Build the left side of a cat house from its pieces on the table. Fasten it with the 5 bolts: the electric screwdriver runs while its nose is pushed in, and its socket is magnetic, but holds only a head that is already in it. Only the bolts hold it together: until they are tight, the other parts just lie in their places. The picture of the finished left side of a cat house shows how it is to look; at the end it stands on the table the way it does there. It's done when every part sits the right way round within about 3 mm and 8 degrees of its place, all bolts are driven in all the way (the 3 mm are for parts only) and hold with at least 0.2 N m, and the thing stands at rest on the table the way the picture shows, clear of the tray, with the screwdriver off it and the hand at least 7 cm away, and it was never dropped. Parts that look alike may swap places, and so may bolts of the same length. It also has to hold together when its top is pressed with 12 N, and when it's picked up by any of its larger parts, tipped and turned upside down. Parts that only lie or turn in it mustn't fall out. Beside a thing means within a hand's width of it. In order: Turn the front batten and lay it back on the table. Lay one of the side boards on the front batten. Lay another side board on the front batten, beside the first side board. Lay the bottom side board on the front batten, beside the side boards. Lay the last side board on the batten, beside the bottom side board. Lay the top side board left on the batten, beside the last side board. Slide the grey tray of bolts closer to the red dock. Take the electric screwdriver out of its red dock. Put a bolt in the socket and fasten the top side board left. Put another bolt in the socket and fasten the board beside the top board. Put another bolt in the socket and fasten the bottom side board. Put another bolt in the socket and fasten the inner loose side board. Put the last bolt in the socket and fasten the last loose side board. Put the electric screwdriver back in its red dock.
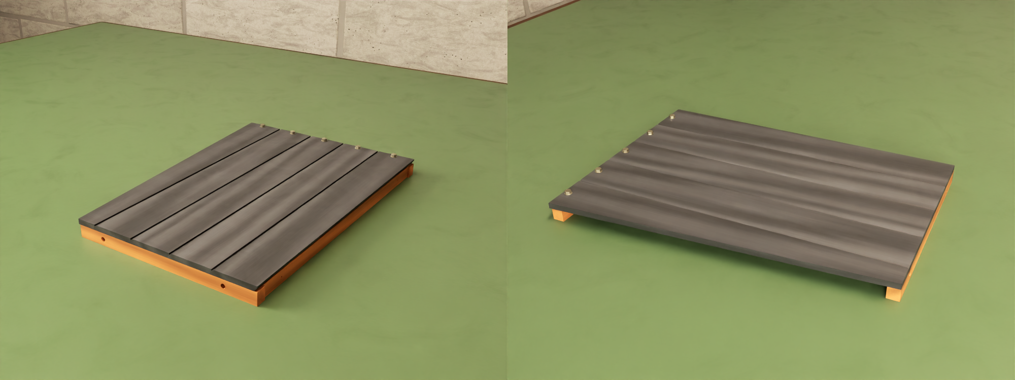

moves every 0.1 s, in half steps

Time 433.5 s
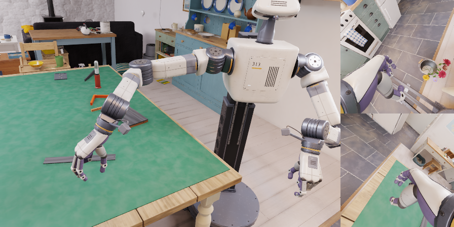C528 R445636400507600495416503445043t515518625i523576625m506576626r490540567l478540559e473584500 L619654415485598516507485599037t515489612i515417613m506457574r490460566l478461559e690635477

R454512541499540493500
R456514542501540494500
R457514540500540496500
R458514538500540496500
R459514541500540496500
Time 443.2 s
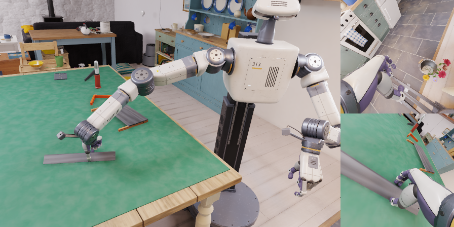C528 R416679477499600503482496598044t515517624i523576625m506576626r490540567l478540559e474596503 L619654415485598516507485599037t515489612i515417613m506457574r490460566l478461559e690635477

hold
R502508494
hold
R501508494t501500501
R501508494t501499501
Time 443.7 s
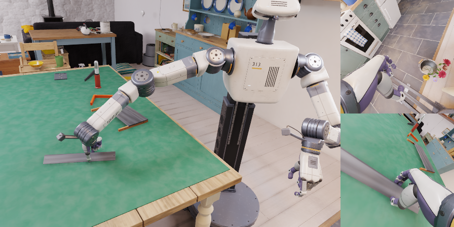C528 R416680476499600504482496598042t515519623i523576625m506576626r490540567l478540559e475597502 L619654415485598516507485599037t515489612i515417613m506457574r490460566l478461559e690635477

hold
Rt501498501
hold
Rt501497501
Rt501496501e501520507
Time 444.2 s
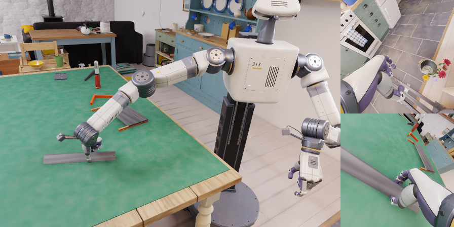C528 R416680475499600504482496598041t515520624i523576625m506576626r490540567l478540559e475598501 L619653415485598516507485599037t515489612i515417613m506457574r490460566l478461559e690635477

hold
Rt501496501
Rt501496501
Rt501496501
Rt500501500i500499500m500498499r500500499
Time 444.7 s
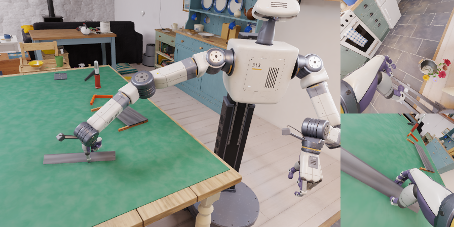C528 R416680475499600504483496598042t515519625i523576625m506576626r490540567l478540559e475600503 L619653415485598516507485599037t515489612i515417613m506457574r490460566l478461559e690636477

R502508496t500506499i500497500m500496499r500500498l501500499
R501508494t500507499r500500497l501500498
R501508494t500507499i500497500m500497500r500500497
R502506496i500497500m500497500l500500498
R502506496t501505500r500501498
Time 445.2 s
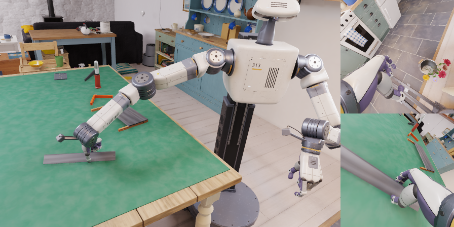C528 R417680474499600503482496598032t515524624i523572625m506571625r490540563l479540557e475600502 L619654415485598516507485599037t515489612i515417613m506457574r490460566l478461559e690636477

R502506494t501506499i500497499m500497499l500500499
R502504490t501507499i500496499m500497499l500500499
R503502488t501507499m500496500r500500499
R503498488t500502500i500499500m500499500
R502496490t500501500i500499500m500499500
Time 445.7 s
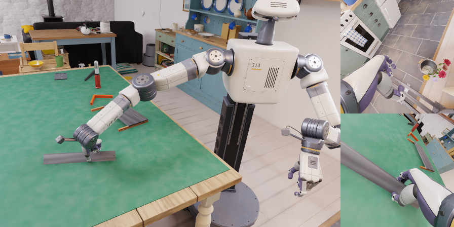C528 R417680472499600504482496598021t516531623i523568624m506567624r490541562l479540556e476601499 L619654415485598516507485599037t515489612i515417613m506457574r490460566l478461559e690636477

R501498487t500501500i500498500m500498500
R503500488t500503500i500497500
R500500500t500504499i500497500m500497500
Rt500506499i500496500m500497500
Rt500506498i500496499m500496499r500500499l500501499
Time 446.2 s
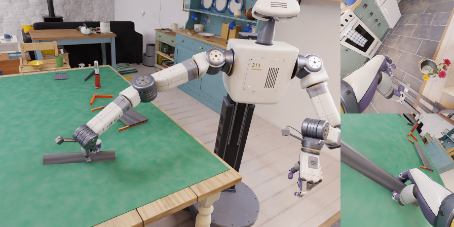C528 R417679471499600504482496598014t516535622i523564625m506564624r490541561l479540556e477601498 L619654415485598516507485599037t515489612i515417613m506457574r490460566l478461559e690636477

Rt500506499i500496499m500496499
Rt500506499i499496499m500496499r500501498
Rt501506498i499496499m500496499l500500499
Rt501507498i499496500m500496499
Rt501508497i500496499m500495498r500500499l500500499
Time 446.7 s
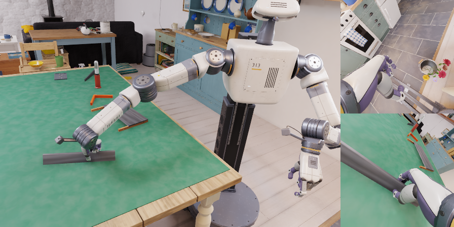C528 R417679471499600504482496598003t516541621i523559624m506559623r490542559l478540554e477601498 L619654415485598516507485599037t515489612i515417613m506457574r490460566l478461559e690636477

Rt501509497i500495499m500494498
Rt501510497i500495499m500494498r500500499l500501499
R501502498t501511496i499495499m499494498r500501499
R502504496t501513495i499493498m499492497r500501498l500501499
R502500494t501514494
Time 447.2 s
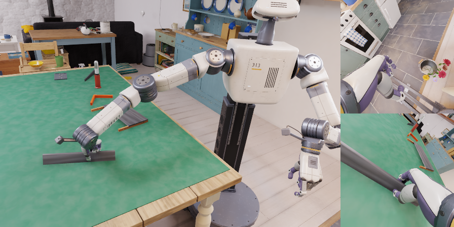C528 R417679471499600504482496598001t516542621i523558624m506558624r490542558l478541553e477601498 L619654415485598516507485599037t515489612i515417613m506457574r490460566l478461559e690636477

R502492496t501515494i499492497m500490496l500500499
R501480498t501516494i499491497
R498466499t501516493r499501499l500500499
R500454500t501517492i499491497m499491496
R500444500t501518492i498490497m499491496
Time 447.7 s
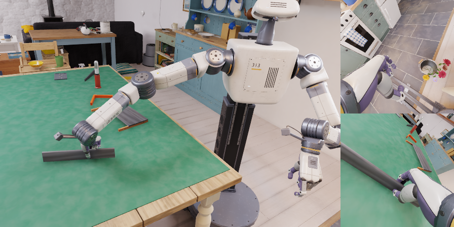C528 R417673470499600504482496598000t516542622i524557624m506557624r490543556l478542551e475598501 L619654415485598516507485599037t515489612i515417613m506457574r490460566l478461559e690636477

R500440500498500499500
R500438500
R500452500
R502476501
hold
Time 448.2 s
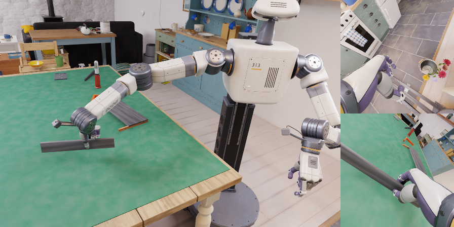C528 R418661470499600503482497598000t516542622i523557625m506556624r489543556l478542551e472591506 L619653415485598516507485599037t515489612i515417613m506457574r490460566l478461559e690636477

hold
hold
hold
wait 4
Rm499491497
hold
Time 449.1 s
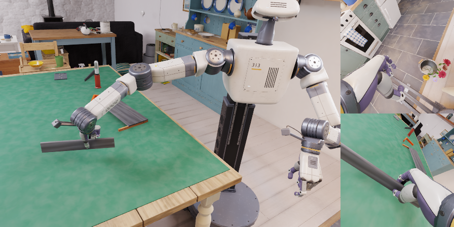C528 R418661470499600503482497598000t516542622i523557625m506556624r489543556l478542551e472591506 L619654415485598516507485599037t515489612i515417613m506457574r490460566l478461559e690636477

hold
Rt501519492i499489496m500491496
hold
hold
Rt501520491i498490496
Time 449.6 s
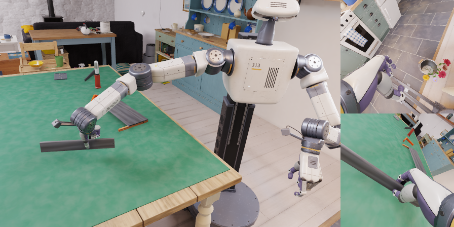C528 R418661470499600503482497598000t516541623i524556625m506556624r489543556l478542551e472591506 L619654415485598516507485599037t515489612i515417613m506457574r490460566l478461559e690636477

hold
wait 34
R502496496
R505490489
R511478479502498496500
R520466469502496494500
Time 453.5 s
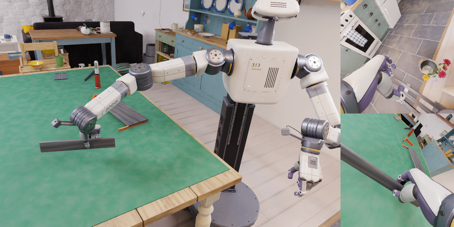C528 R419658467501600504481496598000t516541623i524556625m506556624r489543556l478542551e472591505 L619653415485598516507485599037t515489612i515417613m506457574r490460566l478461559e690636477

R526454459501494494500
R530446450501492492500
R532444444501492492500
R534448441503492493500e513478453
R536450437502490494500e512458451
